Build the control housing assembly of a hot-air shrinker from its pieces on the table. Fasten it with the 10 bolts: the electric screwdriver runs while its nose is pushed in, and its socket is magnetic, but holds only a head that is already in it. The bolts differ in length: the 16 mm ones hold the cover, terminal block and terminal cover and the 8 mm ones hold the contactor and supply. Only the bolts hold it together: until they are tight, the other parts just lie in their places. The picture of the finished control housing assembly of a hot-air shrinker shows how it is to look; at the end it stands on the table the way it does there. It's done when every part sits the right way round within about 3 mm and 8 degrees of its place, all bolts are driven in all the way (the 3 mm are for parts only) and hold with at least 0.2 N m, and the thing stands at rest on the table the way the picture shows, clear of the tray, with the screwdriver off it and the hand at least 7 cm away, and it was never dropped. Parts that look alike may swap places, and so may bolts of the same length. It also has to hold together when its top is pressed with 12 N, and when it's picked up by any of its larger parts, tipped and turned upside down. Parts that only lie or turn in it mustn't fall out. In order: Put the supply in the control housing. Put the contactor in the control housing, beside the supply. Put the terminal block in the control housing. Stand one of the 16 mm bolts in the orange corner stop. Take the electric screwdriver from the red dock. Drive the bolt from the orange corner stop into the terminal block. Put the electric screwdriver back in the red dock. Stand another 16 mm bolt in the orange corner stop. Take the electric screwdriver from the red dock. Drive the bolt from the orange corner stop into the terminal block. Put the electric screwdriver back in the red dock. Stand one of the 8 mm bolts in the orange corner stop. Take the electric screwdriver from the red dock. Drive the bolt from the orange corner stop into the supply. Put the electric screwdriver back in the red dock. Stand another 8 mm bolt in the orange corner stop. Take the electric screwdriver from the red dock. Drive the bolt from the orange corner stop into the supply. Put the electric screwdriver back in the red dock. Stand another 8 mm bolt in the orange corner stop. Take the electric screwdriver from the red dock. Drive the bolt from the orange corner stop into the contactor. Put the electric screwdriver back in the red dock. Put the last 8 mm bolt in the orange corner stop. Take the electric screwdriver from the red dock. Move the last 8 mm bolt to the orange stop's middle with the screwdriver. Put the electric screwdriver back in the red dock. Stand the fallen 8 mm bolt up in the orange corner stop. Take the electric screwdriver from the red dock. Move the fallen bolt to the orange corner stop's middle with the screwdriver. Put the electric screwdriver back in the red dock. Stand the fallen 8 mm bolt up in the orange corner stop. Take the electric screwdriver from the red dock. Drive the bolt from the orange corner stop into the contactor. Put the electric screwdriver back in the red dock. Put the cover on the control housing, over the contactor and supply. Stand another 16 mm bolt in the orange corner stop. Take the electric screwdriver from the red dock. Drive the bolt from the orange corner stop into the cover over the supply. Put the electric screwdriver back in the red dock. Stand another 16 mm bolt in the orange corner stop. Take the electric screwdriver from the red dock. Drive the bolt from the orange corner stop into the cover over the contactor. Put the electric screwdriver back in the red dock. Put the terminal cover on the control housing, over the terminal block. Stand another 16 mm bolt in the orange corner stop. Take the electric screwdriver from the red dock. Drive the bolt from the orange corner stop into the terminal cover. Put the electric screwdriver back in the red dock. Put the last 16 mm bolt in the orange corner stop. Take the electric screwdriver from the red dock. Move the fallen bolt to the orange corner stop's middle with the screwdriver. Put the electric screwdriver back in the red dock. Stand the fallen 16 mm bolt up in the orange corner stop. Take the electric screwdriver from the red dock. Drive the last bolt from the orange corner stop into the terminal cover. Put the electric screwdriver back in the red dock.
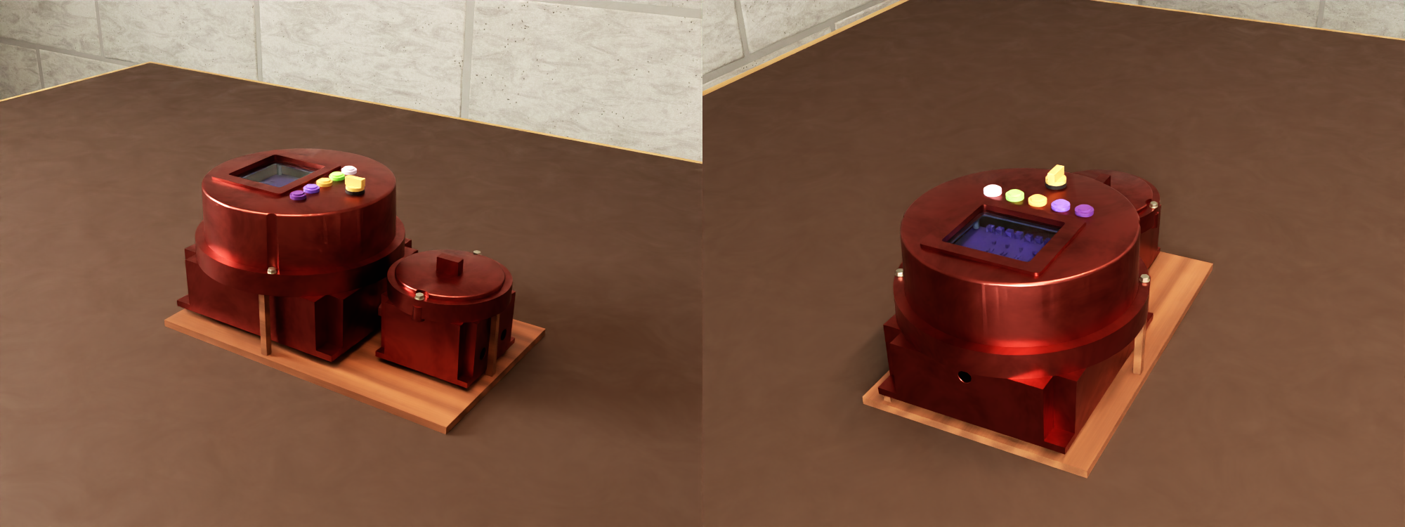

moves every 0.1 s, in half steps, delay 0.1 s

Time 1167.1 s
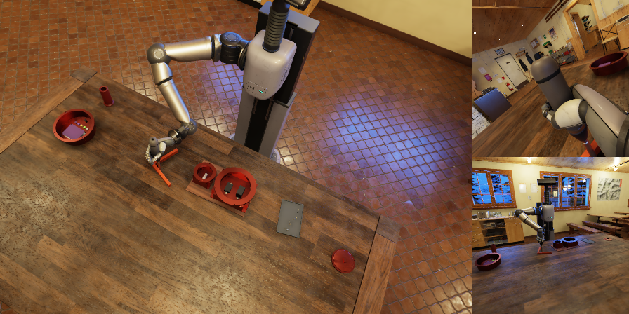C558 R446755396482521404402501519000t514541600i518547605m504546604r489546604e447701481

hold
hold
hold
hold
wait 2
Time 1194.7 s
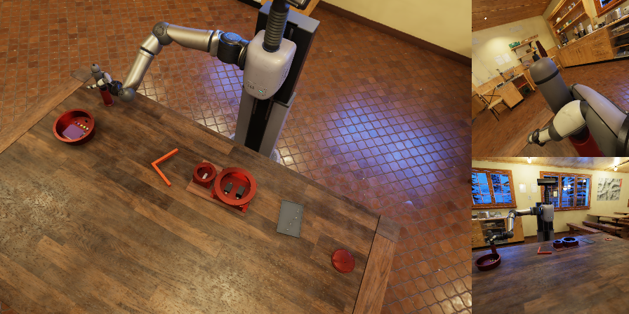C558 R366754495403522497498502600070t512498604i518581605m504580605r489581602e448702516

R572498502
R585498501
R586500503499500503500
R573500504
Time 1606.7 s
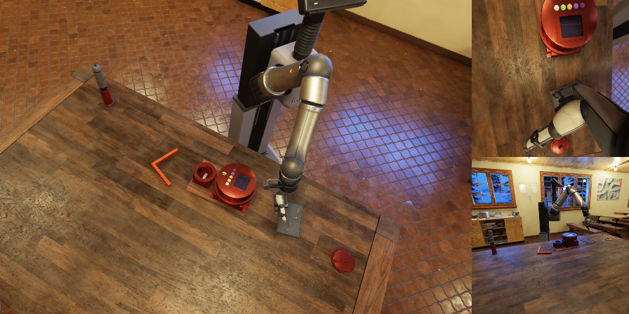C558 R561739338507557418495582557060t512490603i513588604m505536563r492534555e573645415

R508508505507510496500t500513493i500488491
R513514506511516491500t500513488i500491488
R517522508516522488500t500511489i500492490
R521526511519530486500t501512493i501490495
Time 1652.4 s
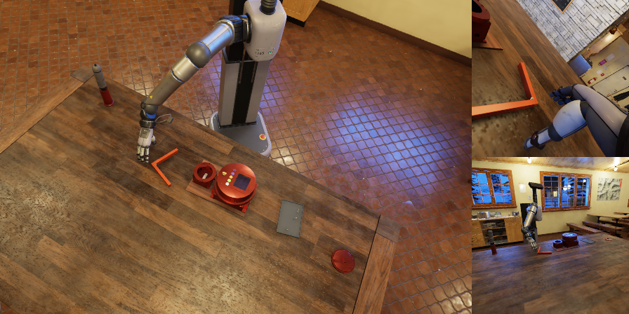C558 R436778421506598481473484405081t512491603i518587605m503588605r489588602e485685470

R466482585473532484500
R467482587473532484500t500502501i500498501m500498500r500498500
R467484587473530484500
R465484583474530485500t500503500r500498500
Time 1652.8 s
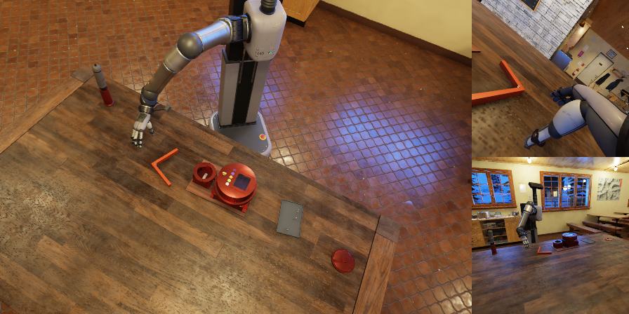C558 R430775435510593464453472416081t513493604i518586605m503586605r489586602e477681476

R463484581474532485500t500507502i500498501m500498501r500499500
R461482578473532484500t500511502i500495501m500497501r500498500
R461482574473532484500t500516502i500492502m500495501r500499500
R460482572473532484500t500515501i500493501r500498500
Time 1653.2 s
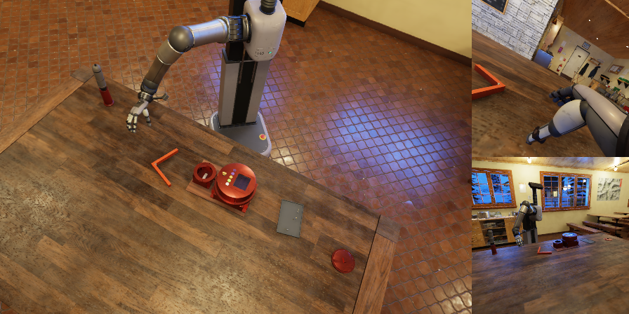C558 R423772450509584447435465433072t512499606i518583606m503584606r489585602e469680482

R462484568474532485500t501520500i499490502m500494500
R462484568474532485500t501510499i499494500m500497499r500498500
R463484570473532484500t501509498i500494500m500496499r500499500
R464482574473532484500t499482498i501503498m500499500r500494500
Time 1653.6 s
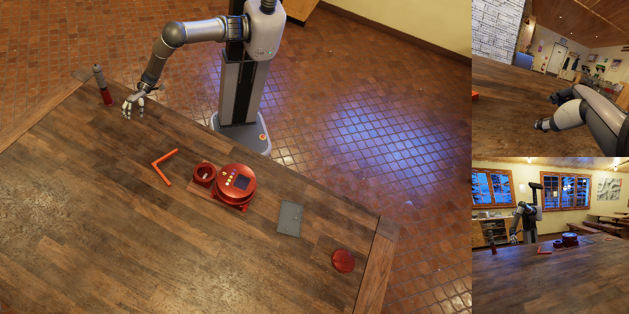C558 R416768462505574433420462453044t513519607i517574608m503578606r489583602e462681489

R466482578473532484500t499482498i501505497m500499500r500494500
R467482579474530485500t499479499i500513497m500504500r500500499
R469484583474532485500t500489499i500508498r500503500
R468484586474532485500m500504500
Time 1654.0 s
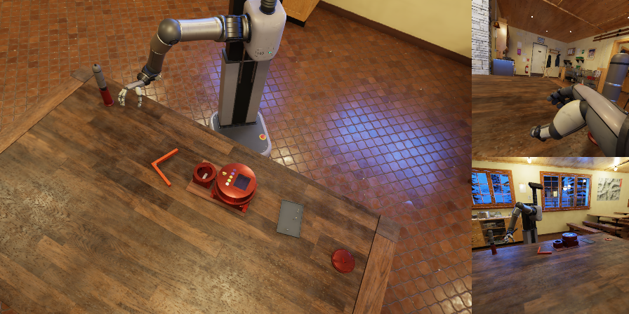C558 R410765475497561421409465476060t512504605i518576606m503577605r489578602e458683495

R468484586473532484500
R467484584474532485500
R466484578474532485500
R462484571473532486500
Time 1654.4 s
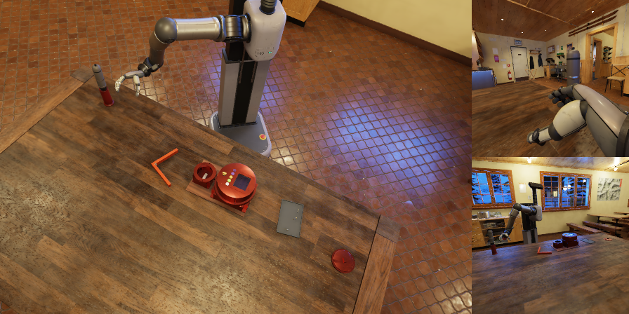C558 R404762491486549414404472500070t513498605i518581605m503581605r489581602e454686500

R454482559473532486500
R449482546473532484500
R445484532473532484500
R441486522474532485500
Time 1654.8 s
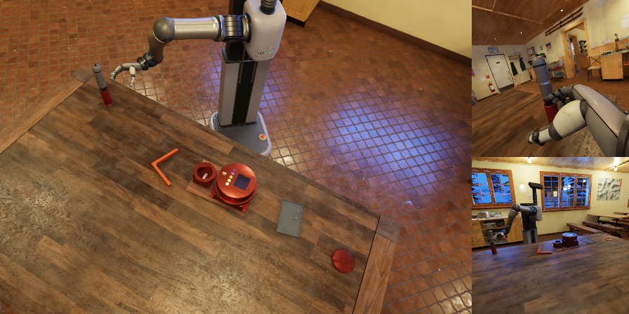C558 R395759502472536411404483523070t513498605i518581605m503581605r489581602e452688503

R441486511477530486500
R446486503481526488500
R460486499485520491500
R474490500490514495500
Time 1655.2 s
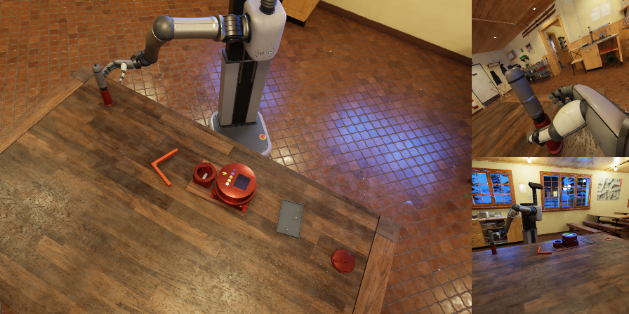C558 R384756505459525413409496542070t513498605i518581605m503581605r489581602e452687504

hold
R496496500
hold
R502498499
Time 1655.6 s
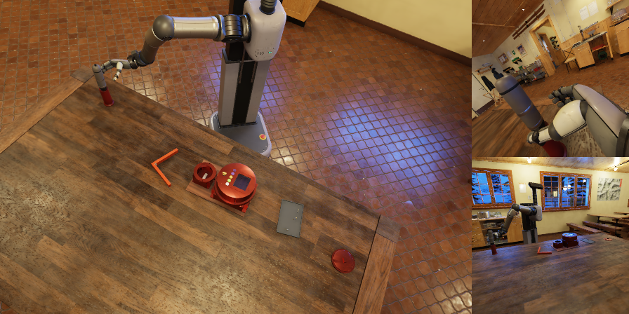C558 R380755505454522414412501547070t513498605i518581605m503581605r489581602e452687504

hold
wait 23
R499498494
R494498483499500503500
R489496467
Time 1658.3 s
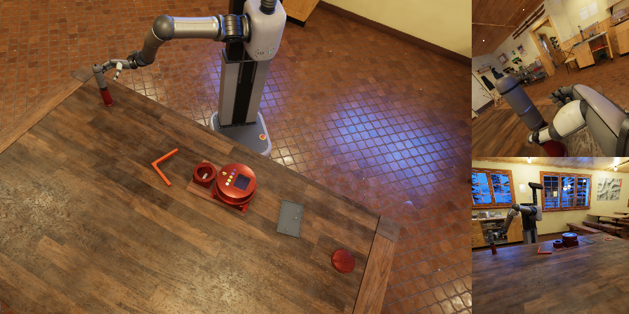C558 R380755505454522414412500547070t513498605i518581605m503581605r489581602e452687504

R485496453499500506500
R483496447
R482498448
R481498451499500503500
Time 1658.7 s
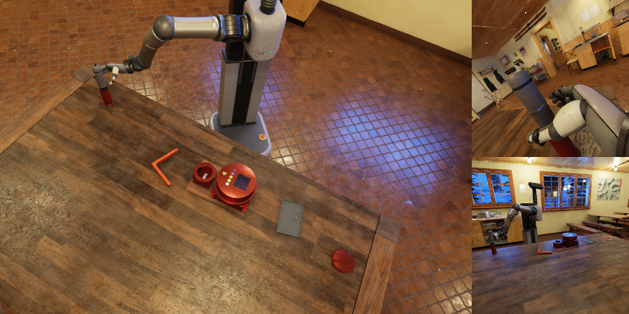C558 R377755497453521414412498547070t513498605i518581605m503581605r489581602e452686504

R480496453
R483496457
R484496463
R489498474
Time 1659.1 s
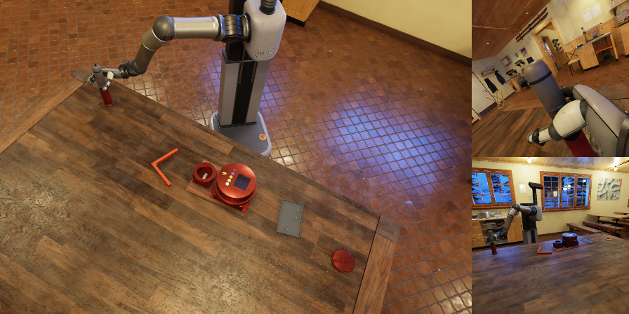C558 R373755489453520414412498547070t513498605i518581605m503581605r489581602e452687504

R496498486
hold
R502498499
R502498499t500508500i500491500m500492500r500492500
Rt500512500i500488500m500488500r500488500
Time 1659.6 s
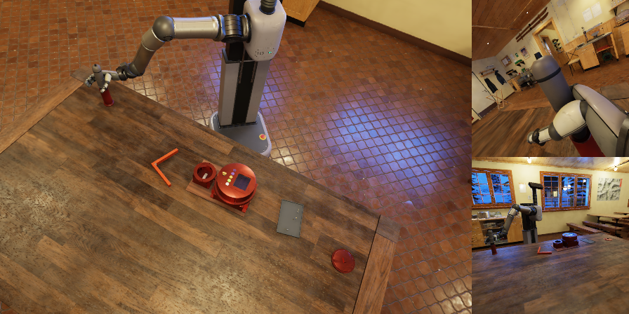C558 R371754486453520414412498547070t513498605i518581605m503581605r489581602e452687504

Rt500511500m500489500r500489500
Rt500508500i500496500m500498500
Rt501520497i500489499m500495499
Rt502530493i500483497m500491498
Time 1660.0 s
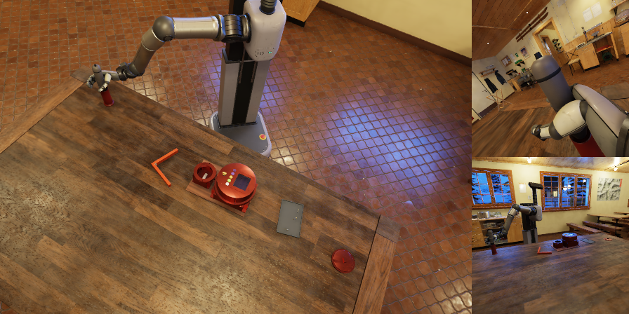C558 R371755486453520414412498547047t513510605i518569605m503570605r489569602e452687504

Rt502525493i500484497m500489498r500495500
Rt502518494i500487497m500489498
Rt500503500i500495500m500493500r500492500
Rt498481506i500508503m500500502
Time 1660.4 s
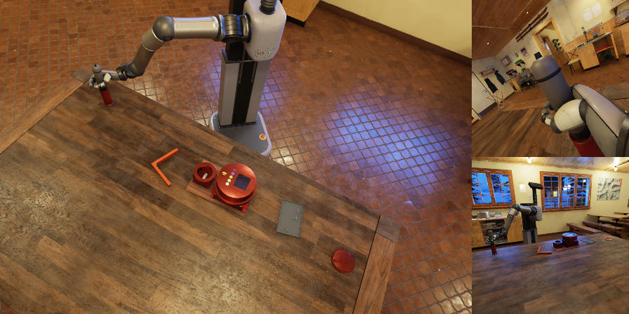C558 R371754486453520414412498547005t515538598i518552602m503559603r489565602e452687504

Rt498484506i500508503m500504502r500493500
Rt498487504m500500501r500496500
Rt499499501i500497500m500496500r500495500
Rt500501501i500496500r500496500
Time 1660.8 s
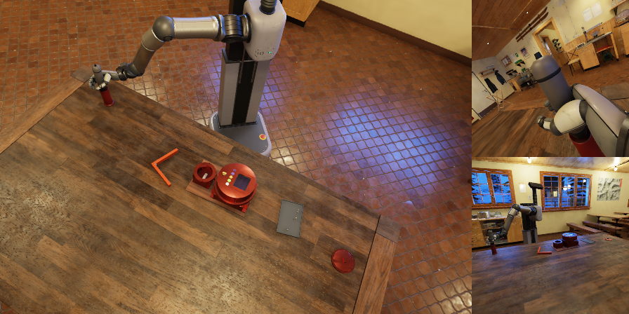C558 R371754486453520414412498547022t513524604i518557605m503559605r489558602e452687504

Rt500502500i500499500m500501500
Rt501511497i500495498m500498499
Rt502519493i500491497m500496498r500497500
Rt503527488i499485495m500492497
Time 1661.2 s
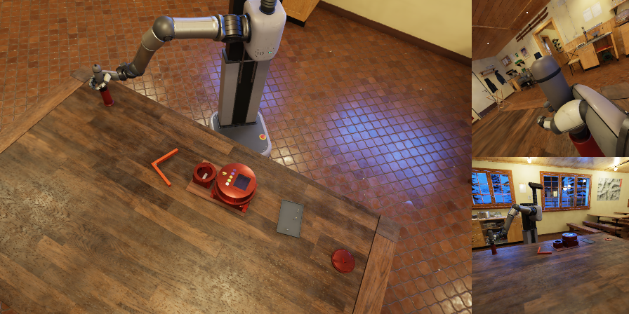C558 R371754486453520414412498547016t513527604i518554605m503556605r489554602e452687504

Rt503522488i499487495m500493497r500497500
Rt502515492i499489495m500494498r500498500
Rt502511495i500487495r500497500
Ri500486494m500497500
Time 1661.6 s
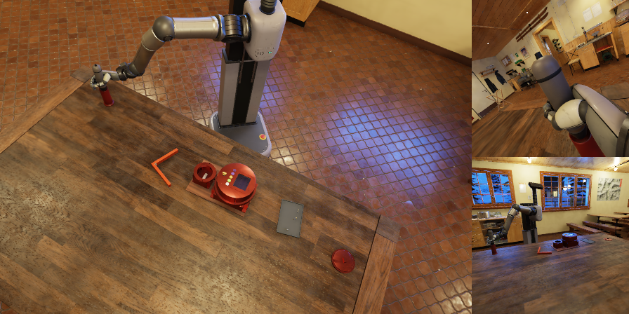C558 R371754486453520414412498547000t513544597i517548603m503548602r489551602e452687504

Rt503512494i500485494m500497500r500497500
Rt503513494m500497500
Rt504514493m500497499r500498500
Ri498486494m501496499r500498500
Rt504515492i498485493
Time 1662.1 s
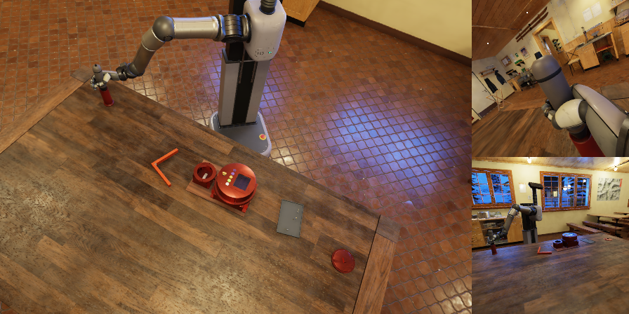C558 R371755486453520414412498547000t513543599i519546603m503546602r489547602e452687504

Rr500498500
Ri499483493r501495498
Ri502482492
hold
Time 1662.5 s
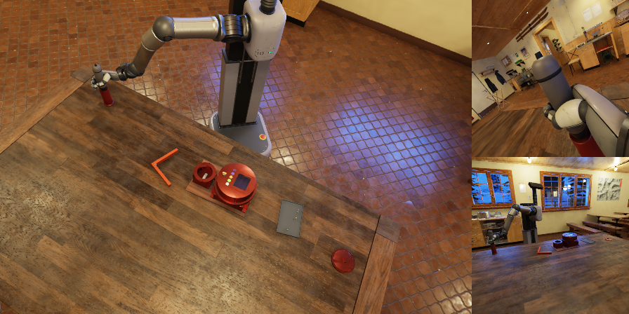C558 R371754486453520414412498547000t513543599i515547604m504545603r490545602e452687504

R503490501t503513494i499487494r499500500
R503478501t502510496i497490495m500499499r499501501
R503458501t502507498i497491496m499500500r499502501
R503438501t502506498i497492496r500501500
